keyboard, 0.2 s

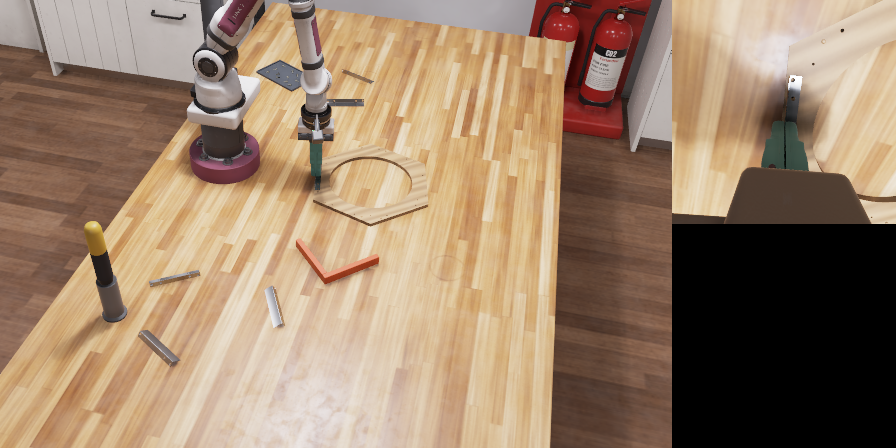R -25 1073 1399, 0 100 0, 100 0 -3, 0. Camera 1107, 1 66 75, 100 -2 0

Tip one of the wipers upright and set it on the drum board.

> f2
